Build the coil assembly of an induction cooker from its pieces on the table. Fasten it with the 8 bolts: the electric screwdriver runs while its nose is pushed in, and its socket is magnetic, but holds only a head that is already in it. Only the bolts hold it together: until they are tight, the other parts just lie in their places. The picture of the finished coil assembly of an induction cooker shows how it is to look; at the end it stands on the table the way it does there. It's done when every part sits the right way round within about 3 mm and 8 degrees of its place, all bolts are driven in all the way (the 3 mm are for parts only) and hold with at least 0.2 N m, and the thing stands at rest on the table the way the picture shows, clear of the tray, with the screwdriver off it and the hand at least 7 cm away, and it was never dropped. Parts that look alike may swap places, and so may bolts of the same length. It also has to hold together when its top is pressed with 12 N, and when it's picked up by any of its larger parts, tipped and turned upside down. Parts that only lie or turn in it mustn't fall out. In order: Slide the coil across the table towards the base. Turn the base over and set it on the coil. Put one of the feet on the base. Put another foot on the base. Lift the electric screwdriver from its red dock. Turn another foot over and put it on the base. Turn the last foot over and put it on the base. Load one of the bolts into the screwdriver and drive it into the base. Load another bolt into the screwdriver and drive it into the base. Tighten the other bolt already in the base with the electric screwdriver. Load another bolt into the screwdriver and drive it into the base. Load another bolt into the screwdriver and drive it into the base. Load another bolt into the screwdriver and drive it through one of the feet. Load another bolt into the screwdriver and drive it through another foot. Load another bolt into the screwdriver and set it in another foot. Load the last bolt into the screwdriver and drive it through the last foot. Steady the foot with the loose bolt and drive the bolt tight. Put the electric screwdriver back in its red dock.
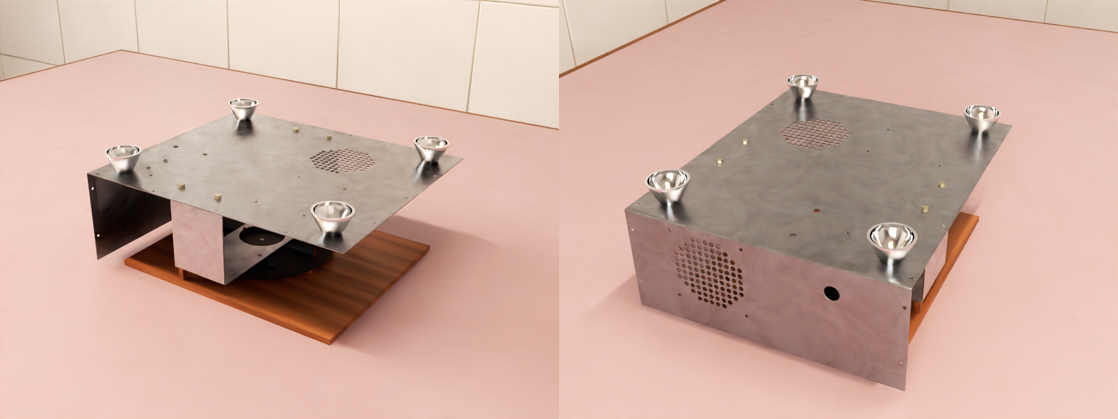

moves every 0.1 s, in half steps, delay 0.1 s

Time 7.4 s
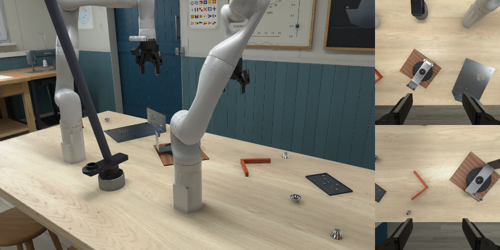C518 R546574578500600500421500561085e547487499 L455556609499600500420500561086e378475593

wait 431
L500500500500500500492
R495504504500502500500 L500506507500496500500
R489512508500506500500 L500512520500492500483
R475524520500512500500 L498524538500486500500
R465534530500518500500 L496534552500478500492
R452542540500522500500 L495544571500470500500
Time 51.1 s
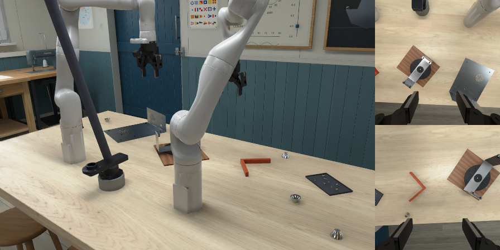C518 R542578582500600500426500567085e547488504 L455561616499600500415500552060e380475595

R449550545500526500500 L492550585500466500493
R440556551500528500500 L493554592500464500500
R437556553502530499500 L491556590500464500492
R437556553502528499500 L493556592502464499500
R442556550502528499500 L494554594502464499493
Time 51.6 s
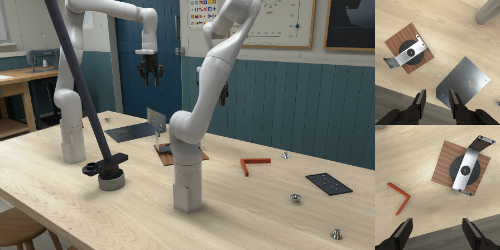C518 R525594597500600499448501586085e543492522 L453577642499600499402499518039e386477604

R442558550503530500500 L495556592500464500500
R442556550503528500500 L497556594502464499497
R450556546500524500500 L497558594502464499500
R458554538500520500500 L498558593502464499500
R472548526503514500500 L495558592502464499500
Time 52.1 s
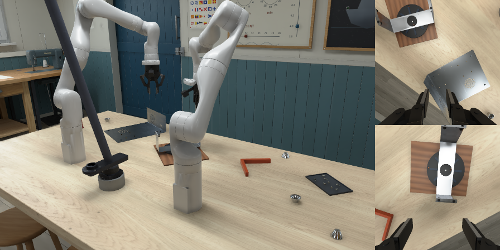C518 R512608607500600499468501595085e538499539 L452591665499600499401499488033e395484619

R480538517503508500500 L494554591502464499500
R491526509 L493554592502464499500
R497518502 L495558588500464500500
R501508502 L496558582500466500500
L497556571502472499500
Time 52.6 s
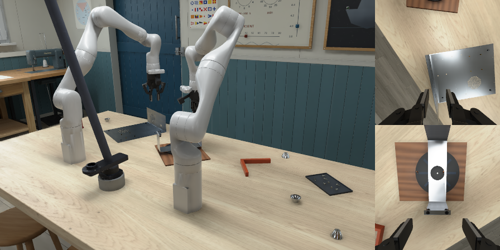C518 R510615610500600500472500596085e537502544 L450606688499600498410499456033e403495635

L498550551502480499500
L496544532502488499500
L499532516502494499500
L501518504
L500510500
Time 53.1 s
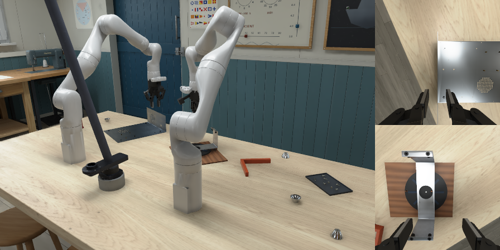C518 R510615610500600500471500596085e537502543 L450617697500600499416499446033e406501642

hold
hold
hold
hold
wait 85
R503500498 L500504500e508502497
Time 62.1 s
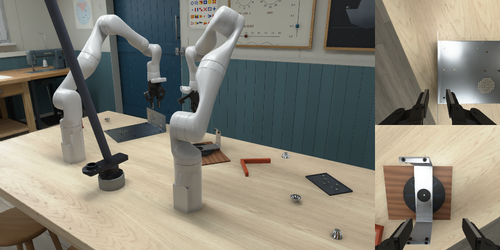C518 R510615610500600500471500596085e537502543 L450617696500600499416500446033e406501642

R512498496 L498516501
R525492494500502500500 L498530501
R543486491 L495542504
R559484486 L497544502
R572482480 L500544500
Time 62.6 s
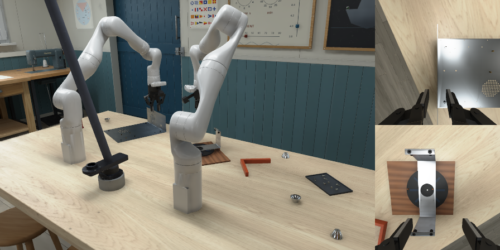C518 R520612607500600500472500596085e541501539 L449626697500600499416499446033e409504644

R572486480 L502538499
R561496485 L501528502
R543508488 L498518501500500500468
R527516493 L500508500
R515518497
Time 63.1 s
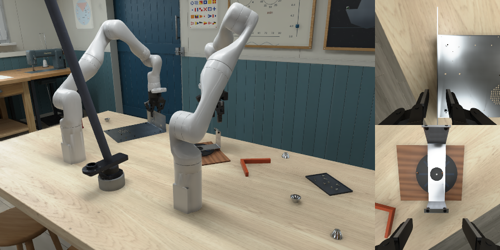C518 R533613604500600500472500596085e547500533 L449632697500600499416499446020e410507646

R506516498
R502510499
hold
hold
hold
R500500500
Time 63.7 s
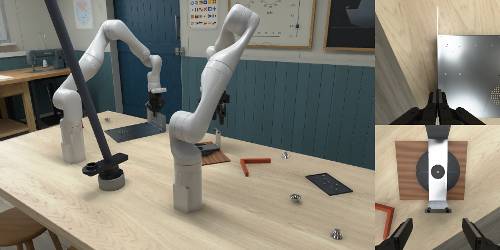C518 R533615604500600500472500596085e548501534 L449632697500600499416499446000e410507646

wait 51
R500508500 L500498500
R500518500 L500494500
R500532500 L500486500
R500542503 L501478502
R500544500 L500464503
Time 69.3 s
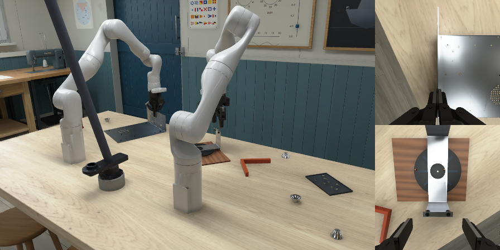C518 R533621604500600500472500596085e549504536 L450630697501600500416501446000e409506645

R499536498e511516512 L501448502
R498524501 L500436500496500505500
R498516501500500500460 L500430500
R498506501502500499460 L497432500
R498502501500500500460 L497428500
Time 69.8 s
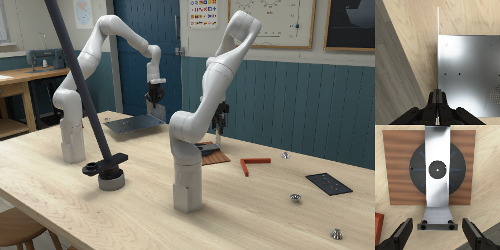C518 R533627604500600500472500596078e550506539 L450615697501600499416500446000e406501641

R500500500500500500460 L497426500
R500500500500500500490 L500428500498500504500
R500500500500500500490 L500436500
R500500500500500500490 L500444500
L500460500
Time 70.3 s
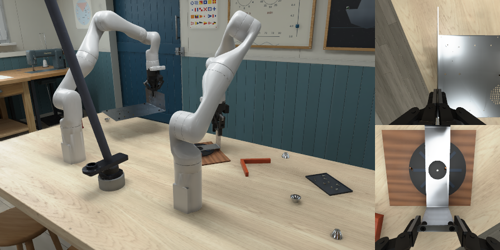C518 R533627604500600500472500596061e550506539 L449597697501600500416500446000e403496637

L500474500
L500486500
hold
L499496498
L498498497496500505500
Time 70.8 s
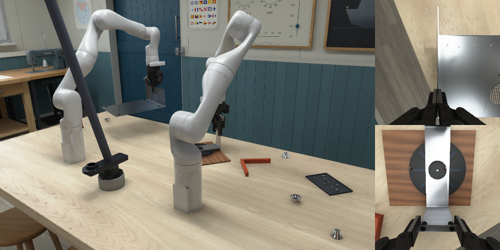C518 R533627604500600500472500596061e550506539 L450595697501600500416501446000e402496637

hold
L500496500
hold
hold
hold
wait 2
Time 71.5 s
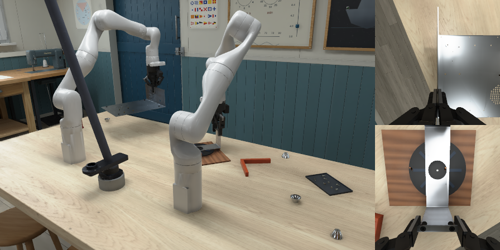C518 R533627604500600500472500596061e550506539 L450595697501600499416500446000e402496637

hold
hold
L499496498497500507500
hold
hold
hold
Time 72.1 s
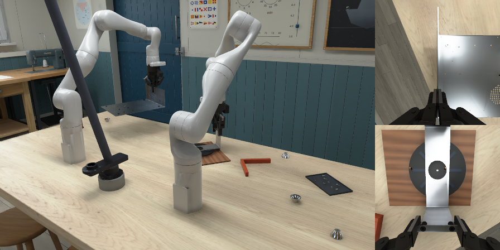C518 R533627604500600500472500596061e550506539 L450595697500600500416499446000e403496637

hold
hold
hold
hold
hold
hold
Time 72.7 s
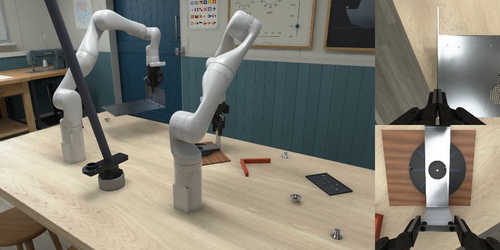C518 R533627604500600500472500596061e550506539 L450595697500600500416500446000e403496637

hold
hold
hold
hold
hold
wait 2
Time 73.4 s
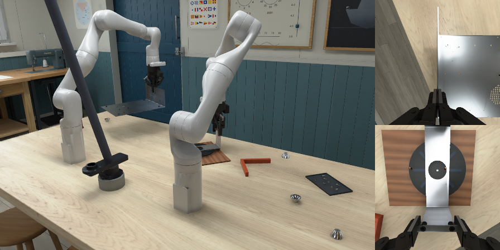C518 R533627604500600500472500596061e550506539 L450595697500600500416500446000e403496637

hold
hold
R497500500500502500500
R493500497500504500500
R486500498500508500500
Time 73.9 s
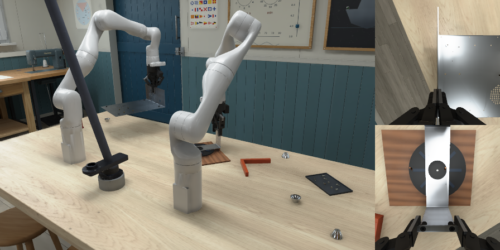C518 R533627604500600500473500596061e550506538 L450595697500600500416500446000e403496637

R480500497500510500500
R473500500500514500500
R467500499500516500500
R462500498498520501500
R460500497498520501500
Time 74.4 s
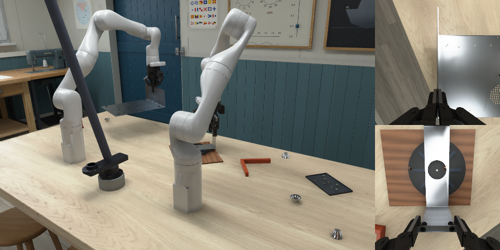C518 R526627603501600500486500599061e545504540 L450595697500600499416499446000e403496637

R458500496500520500500
R455500496500520500500
R453500497498522501500
R455500496498522501500
R452500495498520501500
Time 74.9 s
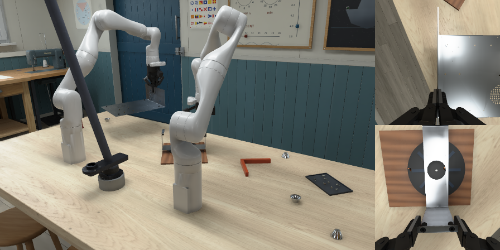C518 R513627602500600501507499600061e537501542 L450595697500600499416500446000e403496637

R452500495498520501500
R452502495498520501500
R453502492498520501500
R453502492498520501500
R455502493498518501500
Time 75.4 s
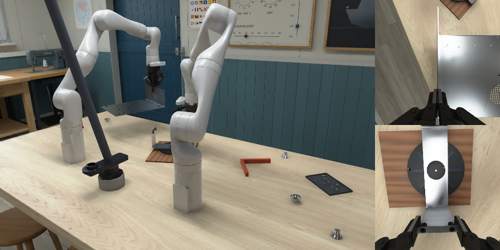C518 R502627601501600501524499597061e528499544 L450595697500600499416499446000e403496637

R462502495498514501500
R470502497498510501500
R479502498498508501500
R484502499
R490502500498502501500
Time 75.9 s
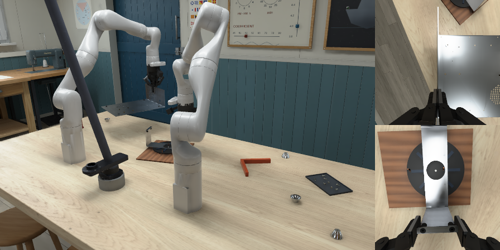C518 R496627600501600501533499594061e523498545 L450595697500600500416499446000e403496637

hold
hold
hold
R500500500
hold
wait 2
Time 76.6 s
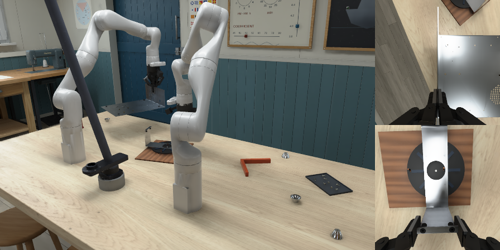C518 R495627600500600501534499594061e523498545 L450595697500600500416500446000e403496637

hold
hold
hold
hold
hold
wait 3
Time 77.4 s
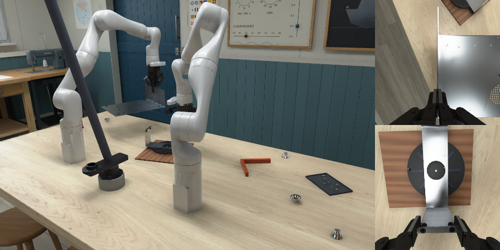C518 R495627600500600500533500594061e523498545 L450595697500600499416499446000e403496637

hold
hold
hold
hold
hold
hold
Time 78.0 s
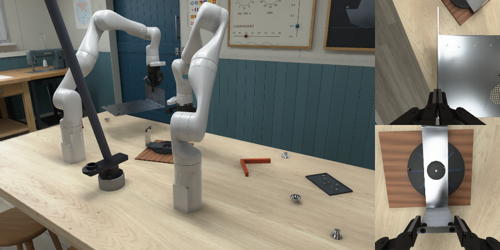C518 R495627600500600500533500594061e523498545 L450595697500600499416499446000e403496637

hold
hold
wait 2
R500500500500500500524
hold
hold
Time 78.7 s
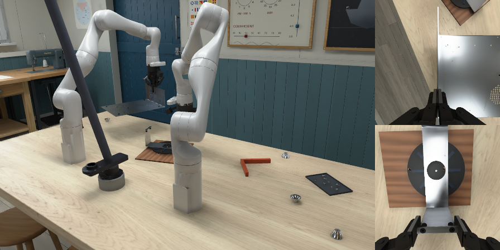C518 R495627600500600501533499594066e523498545 L450595697500600500416500446000e403496637

hold
hold
hold
hold
hold
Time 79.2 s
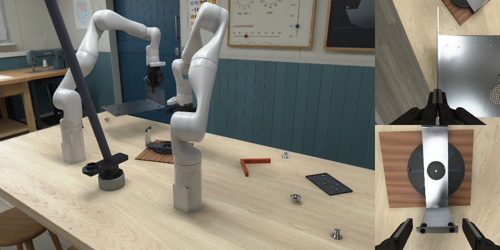C518 R495627600500600500533500594085e523498545 L450595697500600500416500446000e403496637

R500496500
R500490500
R500478500500502500500
R500466500
R501454502502508506491
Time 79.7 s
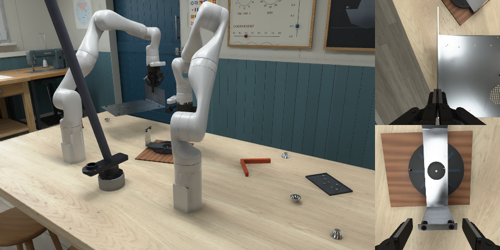C518 R495623600500600500534500594085e523496543 L450595697500600499416499446000e403496637

R503446500507516513500
R506444501511526522485
R503444500514536529500
R509448499514546537495
R509450499515550544500
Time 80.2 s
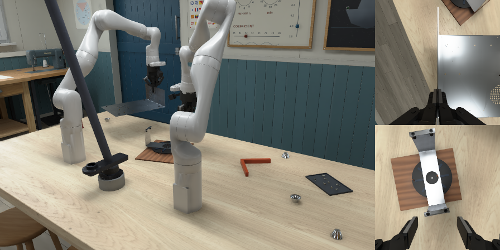C518 R496610600484598511554499584065e531488526 L450595697500600499416500446000e403496637

R512452499512552548494
R510450500509550550500
R508448501507548554494
R510450500502546558500
R510450497499544560494e596540435
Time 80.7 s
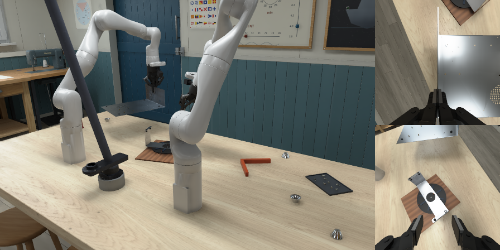C518 R498597600454582534582524552052e547488506 L450595697500600500416500446000e403496637

R509450499497540561500
R510448500496536562500
R510448500494532566500
R510448500492528567500
R510448500488526568500
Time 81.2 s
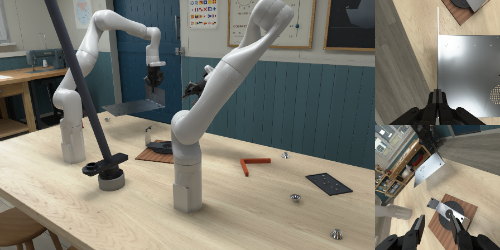C518 R501583599431552551569569523047e571503491 L450595697500600500416500446000e403496637

R510446500486522569503
R509448496486516569503
R509454496488512565503
R510458497490508557496
R508466497491504546500
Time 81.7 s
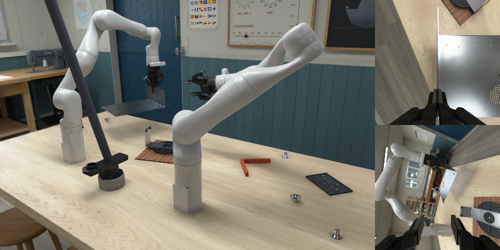C518 R503569599420511560516599503050e588525484 L450595697500600500416500446000e403496637

R505478496494502532500
R503488498496502518500
R502496499500500507500
hold
hold
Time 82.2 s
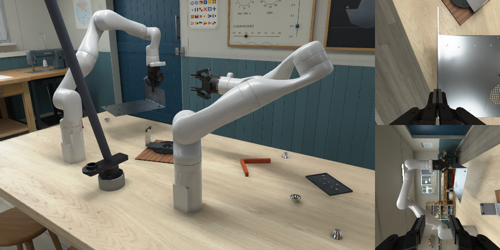C518 R504566598420500560500600500045e592532483 L450595697500600500416500446000e403496637

hold
hold
hold
hold
hold
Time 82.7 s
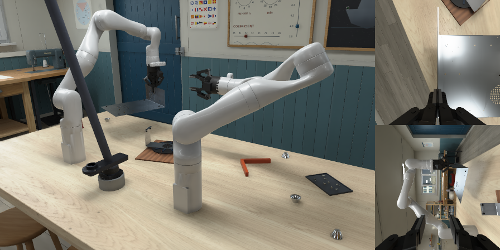C518 R504566598420500560500600500045e592532483 L450595697500600499416499446000e403496637

hold
hold
hold
hold
hold
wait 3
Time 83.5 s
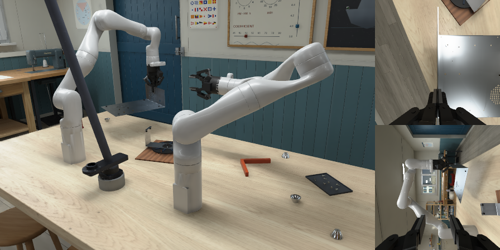C518 R504566598420500560500600500045e592532483 L450595697500600499416499446000e403496637

hold
hold
hold
hold
hold
